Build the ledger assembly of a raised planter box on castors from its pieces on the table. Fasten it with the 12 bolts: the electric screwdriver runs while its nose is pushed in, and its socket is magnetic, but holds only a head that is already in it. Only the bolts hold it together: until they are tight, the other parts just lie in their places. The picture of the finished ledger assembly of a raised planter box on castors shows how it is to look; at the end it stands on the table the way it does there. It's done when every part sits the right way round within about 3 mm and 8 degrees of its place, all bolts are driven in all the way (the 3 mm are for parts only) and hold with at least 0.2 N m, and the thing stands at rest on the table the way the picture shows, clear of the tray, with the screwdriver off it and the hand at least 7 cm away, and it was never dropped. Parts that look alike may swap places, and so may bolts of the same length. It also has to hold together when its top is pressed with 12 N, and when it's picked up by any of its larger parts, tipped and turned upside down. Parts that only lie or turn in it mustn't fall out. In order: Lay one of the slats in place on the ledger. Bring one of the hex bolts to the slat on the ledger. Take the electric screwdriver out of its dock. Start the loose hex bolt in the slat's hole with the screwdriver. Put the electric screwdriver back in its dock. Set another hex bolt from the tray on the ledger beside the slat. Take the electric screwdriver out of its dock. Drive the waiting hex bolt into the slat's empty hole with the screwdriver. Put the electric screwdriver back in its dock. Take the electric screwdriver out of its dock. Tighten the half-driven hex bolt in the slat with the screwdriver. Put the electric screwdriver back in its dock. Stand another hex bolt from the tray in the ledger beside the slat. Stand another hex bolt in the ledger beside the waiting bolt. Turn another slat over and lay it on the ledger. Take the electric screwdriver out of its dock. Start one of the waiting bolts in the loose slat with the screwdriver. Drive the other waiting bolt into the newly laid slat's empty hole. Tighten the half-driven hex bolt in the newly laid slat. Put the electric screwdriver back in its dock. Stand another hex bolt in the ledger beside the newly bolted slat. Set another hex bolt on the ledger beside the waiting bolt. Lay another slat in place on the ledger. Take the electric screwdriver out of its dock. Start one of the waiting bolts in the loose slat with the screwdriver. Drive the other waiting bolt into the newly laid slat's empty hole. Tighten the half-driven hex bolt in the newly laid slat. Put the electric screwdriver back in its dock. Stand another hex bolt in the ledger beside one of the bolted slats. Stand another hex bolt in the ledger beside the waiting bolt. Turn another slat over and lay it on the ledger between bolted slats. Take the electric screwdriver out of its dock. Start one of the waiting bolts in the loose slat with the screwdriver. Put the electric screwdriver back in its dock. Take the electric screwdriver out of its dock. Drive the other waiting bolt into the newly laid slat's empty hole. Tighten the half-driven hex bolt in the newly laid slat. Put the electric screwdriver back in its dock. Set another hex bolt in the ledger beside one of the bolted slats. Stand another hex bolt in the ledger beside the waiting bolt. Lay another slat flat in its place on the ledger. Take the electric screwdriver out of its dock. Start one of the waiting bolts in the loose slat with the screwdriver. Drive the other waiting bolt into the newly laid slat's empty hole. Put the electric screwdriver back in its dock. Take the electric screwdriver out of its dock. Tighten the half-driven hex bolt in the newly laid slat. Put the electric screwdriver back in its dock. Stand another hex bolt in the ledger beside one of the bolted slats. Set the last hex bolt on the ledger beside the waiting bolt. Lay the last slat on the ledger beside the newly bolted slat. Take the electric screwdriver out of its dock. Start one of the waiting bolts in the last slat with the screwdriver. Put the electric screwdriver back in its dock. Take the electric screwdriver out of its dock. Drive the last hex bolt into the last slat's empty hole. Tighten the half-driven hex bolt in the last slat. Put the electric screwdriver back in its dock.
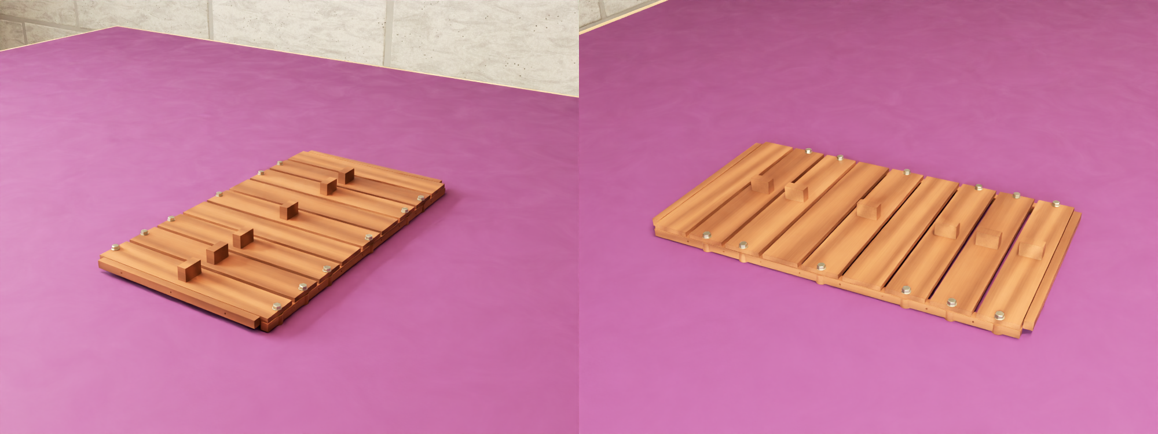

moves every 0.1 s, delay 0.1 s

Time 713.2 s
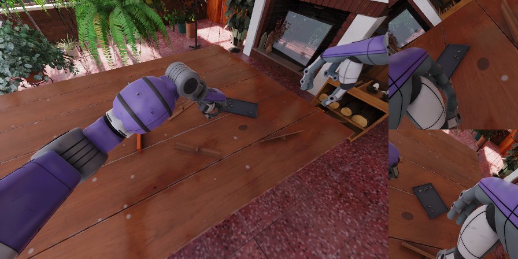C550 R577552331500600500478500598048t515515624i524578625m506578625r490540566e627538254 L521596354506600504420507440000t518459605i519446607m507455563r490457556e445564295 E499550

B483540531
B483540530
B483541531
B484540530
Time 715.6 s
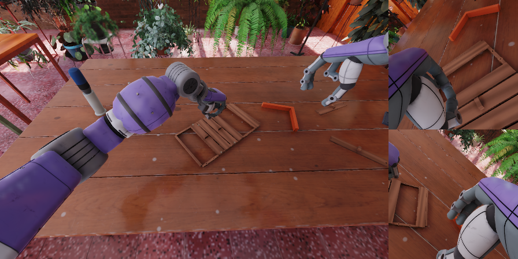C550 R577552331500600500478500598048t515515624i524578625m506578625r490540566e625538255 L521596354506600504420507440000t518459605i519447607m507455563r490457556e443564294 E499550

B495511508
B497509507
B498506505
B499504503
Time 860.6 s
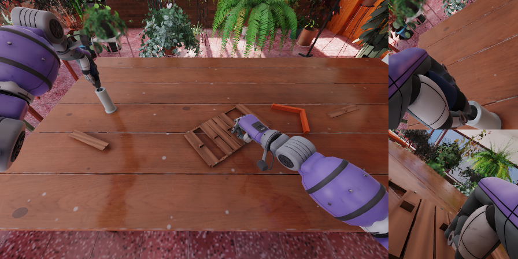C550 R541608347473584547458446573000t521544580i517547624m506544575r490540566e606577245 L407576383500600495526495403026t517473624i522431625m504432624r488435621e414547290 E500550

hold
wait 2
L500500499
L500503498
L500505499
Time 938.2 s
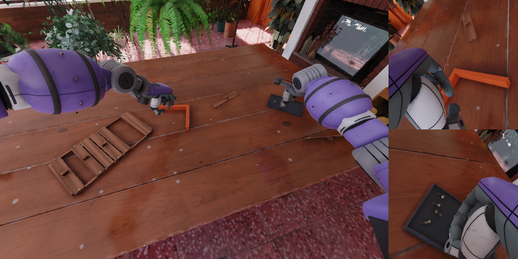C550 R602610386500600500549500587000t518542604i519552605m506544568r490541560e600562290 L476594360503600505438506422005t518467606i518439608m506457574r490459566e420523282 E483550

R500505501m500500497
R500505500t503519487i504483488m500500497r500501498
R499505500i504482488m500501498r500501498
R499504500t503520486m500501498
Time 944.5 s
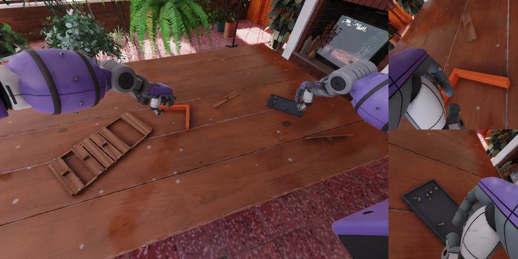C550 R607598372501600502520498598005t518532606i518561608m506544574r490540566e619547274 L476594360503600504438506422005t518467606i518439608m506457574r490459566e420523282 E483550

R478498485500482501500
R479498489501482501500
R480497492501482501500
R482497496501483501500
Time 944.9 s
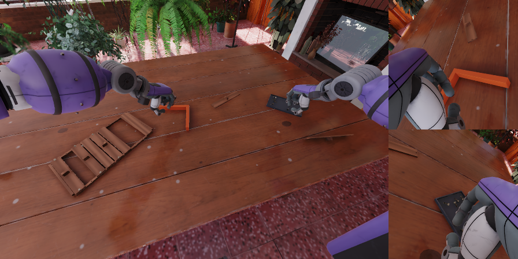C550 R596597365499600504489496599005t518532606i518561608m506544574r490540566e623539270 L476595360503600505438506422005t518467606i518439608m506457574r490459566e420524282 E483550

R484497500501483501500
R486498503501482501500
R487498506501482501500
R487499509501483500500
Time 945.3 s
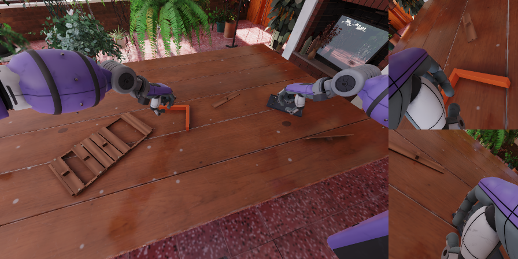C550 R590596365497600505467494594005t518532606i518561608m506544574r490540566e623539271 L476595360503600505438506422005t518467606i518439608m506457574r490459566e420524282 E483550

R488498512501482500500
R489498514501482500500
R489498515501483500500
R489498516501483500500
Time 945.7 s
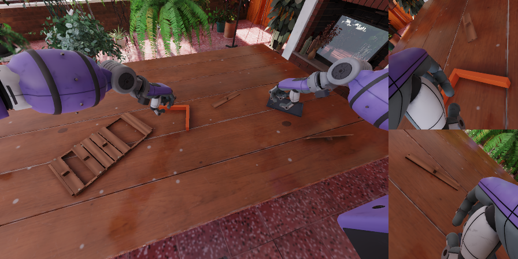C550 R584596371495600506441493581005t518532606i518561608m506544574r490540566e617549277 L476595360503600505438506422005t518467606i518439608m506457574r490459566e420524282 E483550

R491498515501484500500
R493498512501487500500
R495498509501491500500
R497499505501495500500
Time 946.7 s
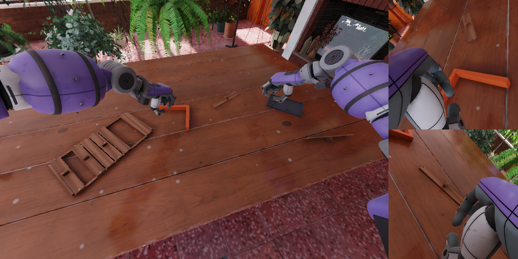C550 R580594378494600506424491564005t518532606i518561608m506544574r490540566e606554289 L476595360503600505438506422005t518467606i518439608m506457574r490459566e420524282 E483550

B500487500
B499480500
B499474500
B499469500
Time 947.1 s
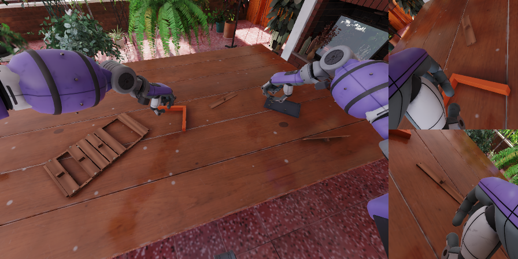C550 R580594378494600506424491564005t518532606i518561608m506544574r490540566e607554289 L476595360503600505438506422005t518467606i518439608m506457574r490459566e420524282 E483550

B499466500
B499466500
B499468500
B499470500
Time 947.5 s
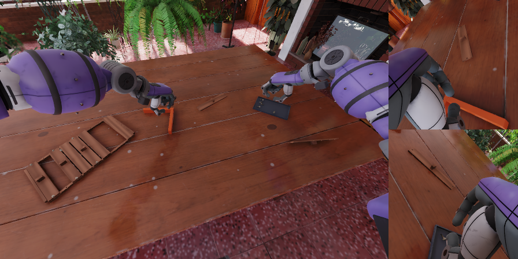C550 R580595378494600506424491564005t518532606i518561608m506544574r490540566e606554289 L476595360503600505438505422005t518467606i518439608m506457574r490459566e420524282 E483550

B499474500
B499480500
B500487500
B500494500
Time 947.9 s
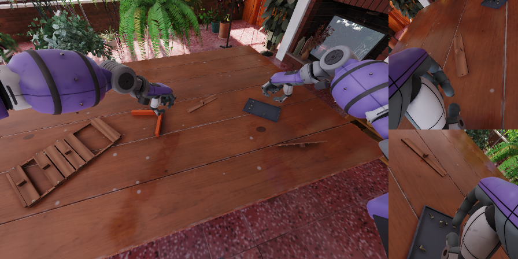C550 R580595378494600506424491564005t518532606i518561608m506544574r490540566e606554289 L476595360503600504438505422005t518467606i518439608m506457574r490459566e420524281 E483550

hold
hold
hold
hold
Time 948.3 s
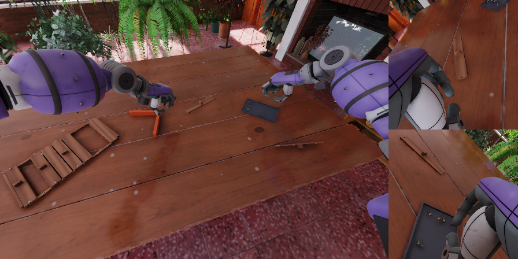C550 R580594378494600506424491564005t518532606i518561608m506544574r490540566e607554289 L476595360503600505438506422005t518467606i518439608m506457574r490459566e420524282 E483550

hold
hold
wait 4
R500498500
R500494500
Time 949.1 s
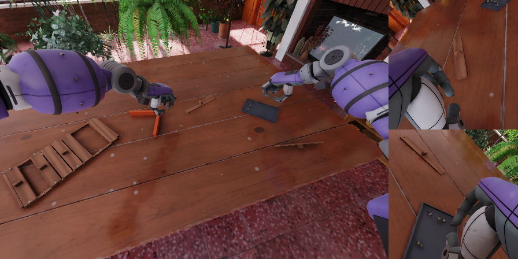C550 R580594378494600506424491564005t518532606i518561608m506544574r490540566e607554289 L476595360503600505438506422005t518467606i518439608m506457574r490459566e420524282 E483550

R499494500
R499507499
R499522498
R500529498
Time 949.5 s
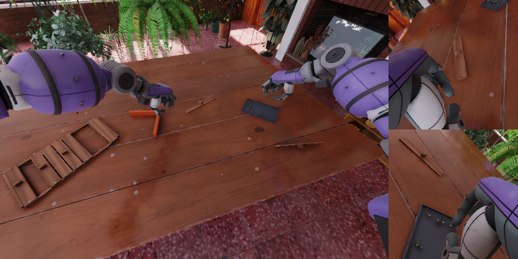C550 R580594378494600506424491564005t518532606i518561608m506544574r490540566e607554289 L476595360503600505438506422005t518467606i518439608m506457574r490459566e420524282 E483550

R500528499
R500522499
R500516499
R500507500
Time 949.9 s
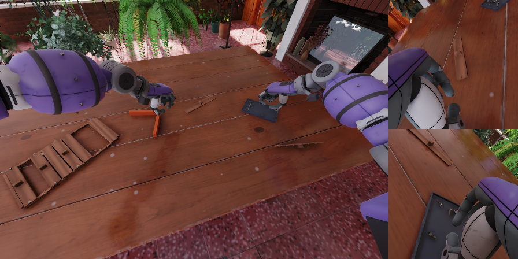C550 R580606377494600506424491564005t518532606i518561608m506544574r490540566e605558288 L476595360503600505438506422005t518467606i518439608m506457574r490459566e420524282 E483550

R500502500
hold
hold
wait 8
R500502499
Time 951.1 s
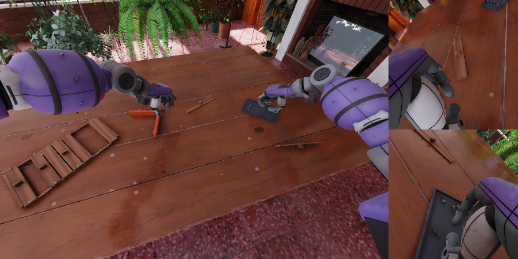C550 R580607377494600506424491564005t518532606i518561608m506544574r490540566e604559288 L476595360503600505438506422005t518467606i518439608m506457574r490459566e420524282 E483550

R499504498
R497505498
R497506498
R497505498
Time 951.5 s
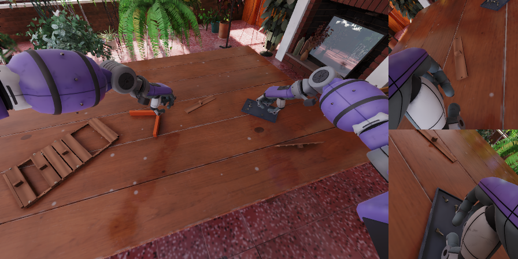C550 R579609376494600506424491564005t518532606i518561608m506544574r490540566e604560287 L476595360503600505438506422005t518467606i518439608m506457574r490459566e420524282 E483550

R498504498
R498504498
R497505497
R497506498
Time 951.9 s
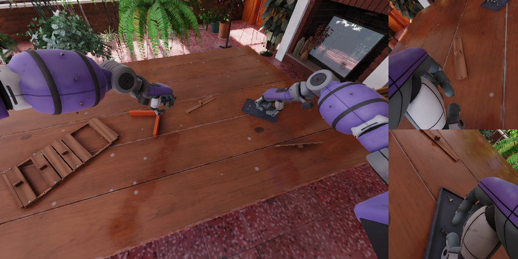C550 R578611375494600506424491564005t518532606i518561608m506544574r490540566e604561286 L476595360503600505438506422005t518467606i518439608m506457574r490459566e420524282 E483550

R498506499500501501500
R499506499
R500505499
R500505500
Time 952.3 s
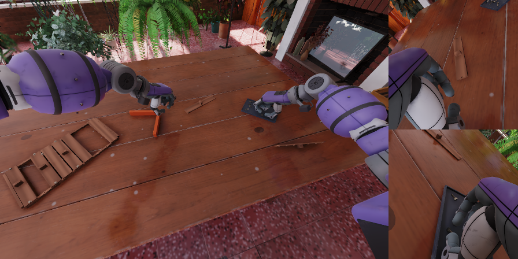C550 R577613374493600506424491565005t518532606i518561608m506544574r490540566e604562285 L476595360503600505438506422005t518467606i518439608m506457574r490459566e420524282 E483550

R500506500
R500500500
Rt500500501
hold
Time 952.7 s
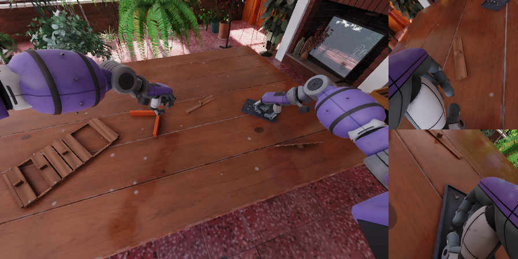C550 R577614374493600506424491565005t517533606i518561608m506544574r490540566e604562286 L476595360503600505438506422005t518467606i518439608m506457574r490459566e420524282 E483550

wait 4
R500501500t500501500i500499500
R500503500499499499500t500503499i500497499m500500498r500500498
R500504500t500504498i500496498m500500497r500500497
Ri500496498m500500497r500500497
Rt500502500m500500497r500500497
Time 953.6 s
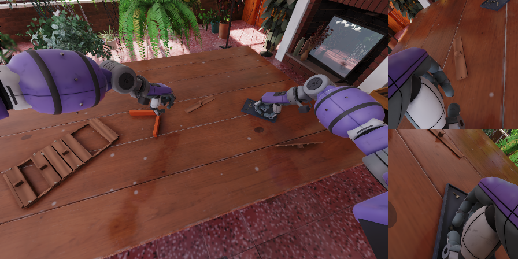C550 R578615375494600505424492564000t518536605i518559607m506544572r490540564e604562286 L476595360503600505438506422005t518467606i518439608m506457574r490459566e420524282 E483550

Rt500502500m500500497r500500497
Ri500498500m500500497r500500497
Rm500500497r500500497
Rt500501501i500498500m500500497r500501497
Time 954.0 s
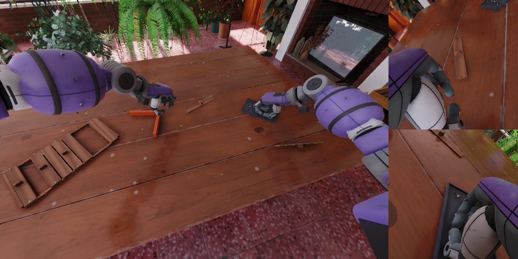C550 R578615375494600505424492564000t518538604i519557606m507544569r490540561e603562286 L476595360503600505438506422005t518467606i518439608m506457574r490459566e420524282 E483550

Rt500502501m500500497
Ri500498500m500500497r500501498
Rr500501498
Rt500502500i500498500m500501498
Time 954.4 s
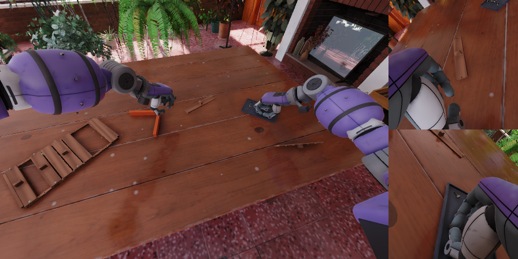C550 R577615375494600505424492564000t517540604i519555606m507544565r490541558e603562286 L476595360503600505438506422005t518467606i518439608m506457574r490459566e420524282 E483550

Rr500501499
Ri501497499m500501499
R500501500t501503499
R500500500
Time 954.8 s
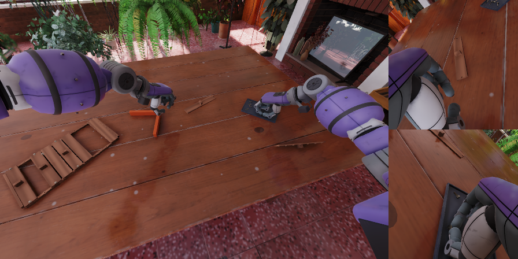C550 R577615375494600505424492564000t517540605i519554607m507545563r490542556e603562286 L476595360503600505438506422005t518467606i518439608m506457574r490459566e420524282 E483550

Ri500497499
R500499500
R500498500
R500498500
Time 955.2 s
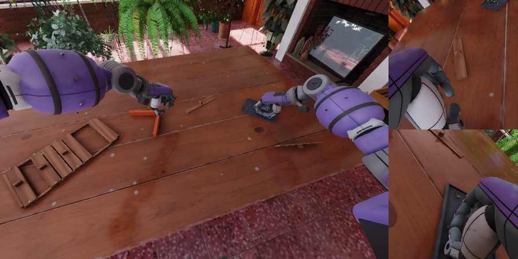C550 R577614374494600505424492564000t518540605i519554607m507545563r490543556e604562286 L476595360503600505438506422005t518467606i518439608m506457574r490459566e420524282 E483550

R500497500
R500497501
R501496501
R500494500
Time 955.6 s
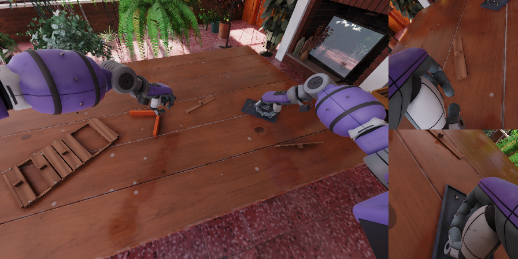C550 R577613375494600505424492564000t518540605i519554607m507545563r490543556e604562286 L476595360503600505438506422005t518467606i518439608m506457574r490459566e420524282 E483550

R500492500
R500492500
R501492501
R501494501i501496498
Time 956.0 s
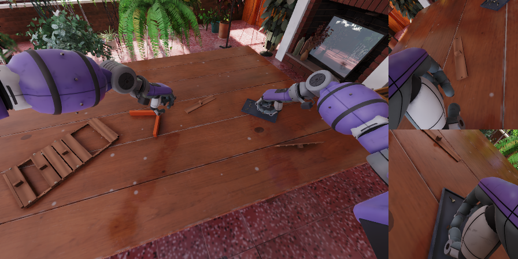C550 R578611375494600505424492564000t518540605i519554607m507545563r490543556e605561286 L476595360503600505438506422005t518467606i518439608m506457574r490459566e420524282 E483550

R500498500
Rt500504499
hold
hold
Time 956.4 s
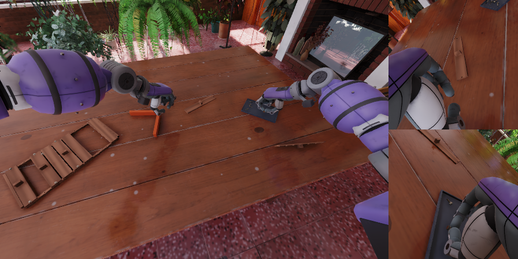C550 R578609375494600505424492564000t518540605i519554607m507545563r490543556e605560286 L476595360503600505438506422005t518467606i518439608m506457574r490459566e420524282 E483550

R500501500
R500504499t501504498
R499507499501501500500
R499509500
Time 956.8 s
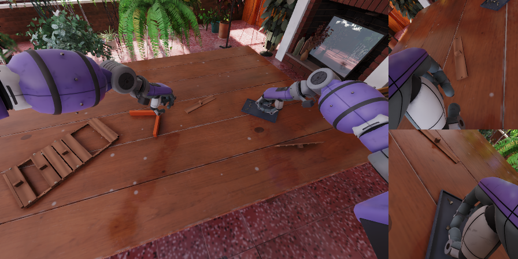C550 R578610375494600505424492564000t517540606i519554607m507545563r490543556e605560286 L476595360503600505438506422005t518467606i518439608m506457574r490459566e420524282 E483550

R500508501
R500507500
R500505500
R500503500
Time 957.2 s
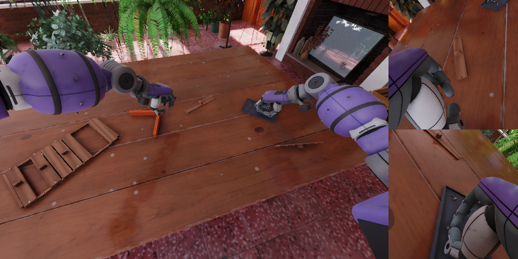C550 R577613375494600506424491565000t518540606i519554607m507545563r490543556e604562285 L476595360503600505438506422005t518467606i518439608m506457574r490459566e420524282 E483550

R500502500t500503499i500498499
R500504500t500501500i500499500
R500505500t500499500i500501500
Rt500498500i500502500
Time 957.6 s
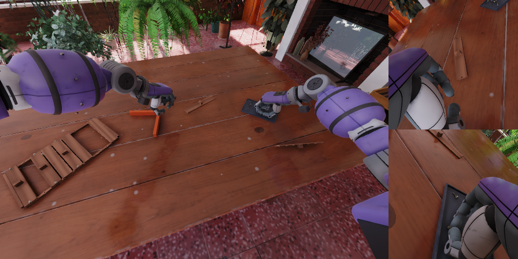C550 R578614375494600506424491565000t518540606i519554607m507545563r490543556e604563286 L476595360503600505438506422005t518467606i518439608m506457574r490459566e420524282 E483550

hold
Ri500501500
Rt500502502i500497501m500499512r500498510
hold
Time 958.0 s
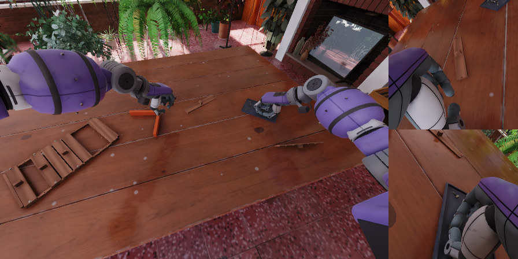C550 R578615375494600506424491565000t518540605i519555607m507545563r490543556e604563286 L476595360503600505438506422005t518467606i518439608m506457574r490459566e420524282 E483550

Rt500500501i500499501
Rt500500499i500499499m499500502
Rt501503497i501497497m500500497r500500498
R500502500r500500497
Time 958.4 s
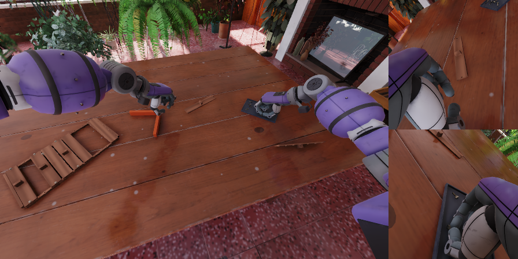C550 R577614375494600506424491565000t518540606i519554608m506544574r490541566e604563286 L476595360503600505438506422005t518467606i518439608m506457574r490459566e420524282 E483550

Rm500500497
R499500500t500503499i500497499m500500497r500500497
R499499499m500500497r500500497
Rm500500497
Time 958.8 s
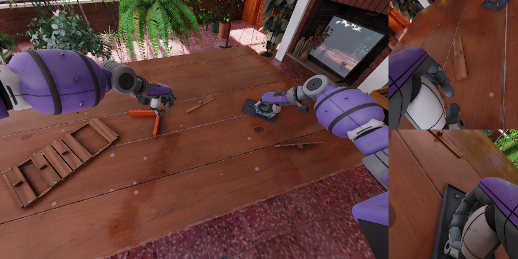C550 R577615375494600506424491565000t518541605i520554607m506544571r490541563e604563286 L476595360503600505438506422005t518467606i518439608m506457574r490459566e420524282 E483550

R501498500m500500497r500500497
R501498500m500500497
R500497500m500500497r500501497
R500496500i501496498m500500497
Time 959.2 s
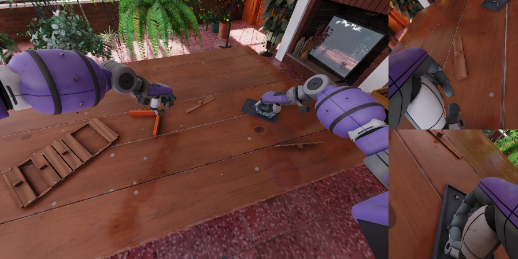C550 R577614375494600506424491565000t517541605i519554607m506544566r490541559e604562285 L476595360503600505438506422005t518467606i518439608m506457574r490459566e420524282 E483550

R500494500m500501498
R500493500m500501498r500501499
R500492500t501504498i500497498
R500492500r500501499
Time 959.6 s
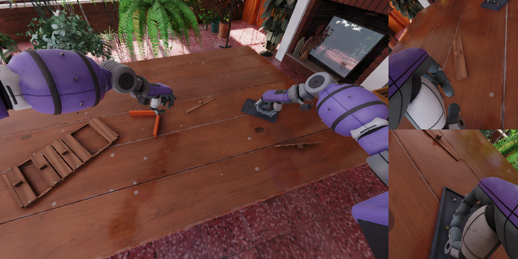C550 R577612374494600506424491565000t517541605i520553607m506545563r490542557e605562285 L476595360503600505438506422005t518467606i518439608m506457574r490459566e420524282 E483550

R500494500
R500496500
hold
hold
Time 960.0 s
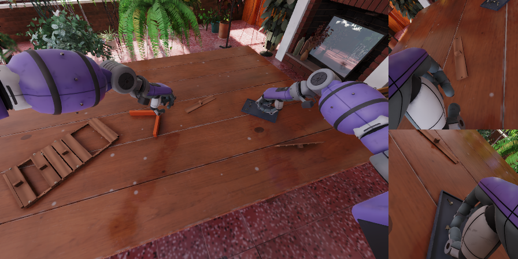C550 R577609374494600506424491565000t518541605i519553607m507545563r490543556e605561285 L476595360503600505438506422005t518467606i518439608m506457574r490459566e420524282 E483550

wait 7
L500497500
L500487500
L500475501
L500464501
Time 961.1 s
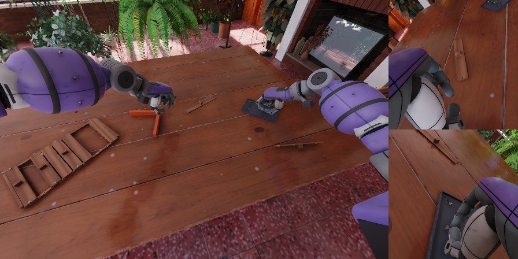C550 R577609374494600506424491565000t518541605i519553607m507545563r490543556e605560285 L476594360503600504438505422005t518467606i518439608m506457574r490459566e420522281 E483550

R500498500 L499457500e497476496
R500490500 L499452500
R500482500 L500450501
R499476500 L501452500
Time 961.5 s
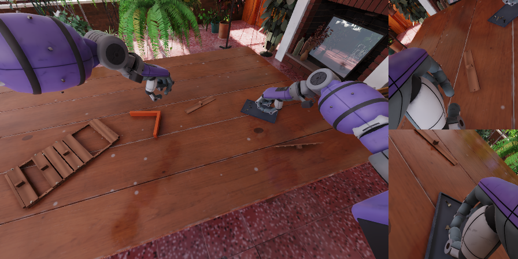C550 R577609375494600506424491565000t518541605i519553607m507545563r490543556e605560286 L476576361503600505438506422005t518467606i518439608m506457574r490459566e418515280 E483550

R499472501 L501451500e503477496
R500476500e506493502 L500451500
R500483499 L500451499
R500489501 L500450501
